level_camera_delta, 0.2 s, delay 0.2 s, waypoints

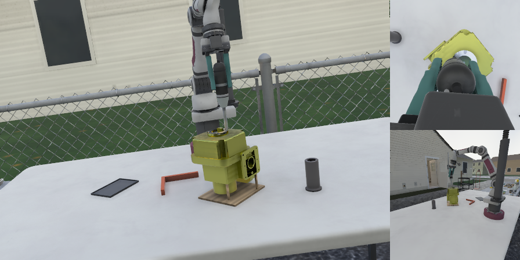R 55 156 1190, 2 95 -30, -100 0 -5, 35. Camera 1258, -3 23 97, 99 14 0

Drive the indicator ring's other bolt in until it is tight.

R500502500499500501490
